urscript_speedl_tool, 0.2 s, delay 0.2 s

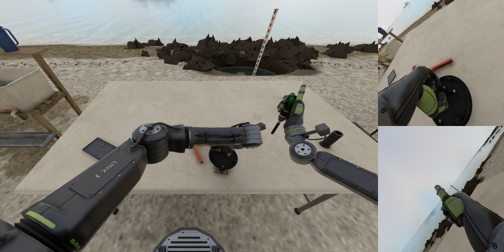R 341 289 448, -54 -20 81, 84 -22 51, 0, tips 68 94 80, 22 47 83, 6 36 71, -12 35 71, -28 43 74. L 147 519 352, 3 100 -6, 56 -7 -82, 8, tips 18 -31 106, 18 -63 108, 7 -43 74, -10 -40 66, -22 -38 60. Base. Head 0 45. Camera 591, 0 71 71, 100 0 0

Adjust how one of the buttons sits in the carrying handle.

speedl(in_tool([0.000, 0.000, 0.000, 0.00, 0.00, 0.00]), a=5) # right
rq_move(255) # right
set_thumb([0.000, 0.000, 0.000]) # right
set_index([0.000, 0.000, 0.000]) # right
set_middle([0.000, 0.000, 0.000]) # right
set_ring([0.000, 0.000, 0.000]) # right
set_little([0.000, 0.000, 0.000]) # right
speedl(in_tool([0.002, -0.002, 0.021, 0.00, 0.00, 0.00]), a=5) # left
rq_move(235) # left
set_thumb([0.000, 0.000, 0.000]) # left
set_index([0.000, 0.000, 0.000]) # left
set_middle([0.000, 0.000, 0.000]) # left
set_ring([0.000, 0.000, 0.000]) # left
set_little([0.000, 0.000, 0.000]) # left
set_base([0.000, 0.000, 0.00])
set_head([0.00, 0.00])
